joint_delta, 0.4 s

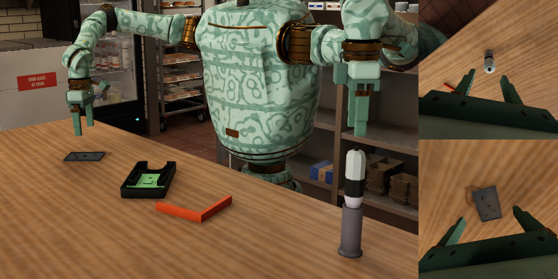R joints 122 49 -125 101 -103 80 -111, 519 -282 860, 0 1 -100, 71 70 1, 105. L joints 103 84 -69 76 142 -144 3, 416 622 1020, 0 0 -100, 71 71 0, 56. Torso joints 238. Base. Camera 1209 1150 1266, -61 -74 -28, -76 64 -2

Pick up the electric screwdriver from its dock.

R502506496497498503490500 L486506499509482530482500 B500500500
